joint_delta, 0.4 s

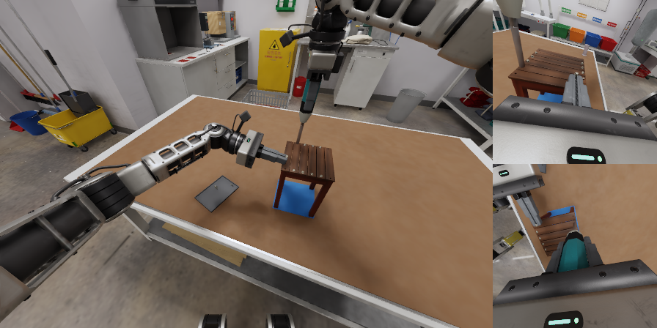R joints 108 23 -95 60 -77 100 -37, 556 -169 341, 1 -1 -100, 96 -27 2, 34. L joints 59 14 -65 64 -46 64 -84, 466 -103 216, -29 -94 -17, -96 29 0, 2. Torso joints 412. Base. Head 0 44. Camera 122 0 529, 72 0 -70, 0 -100 0

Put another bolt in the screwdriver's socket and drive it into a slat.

R496500499500500498500467 L495496498494497499493499 B500500500
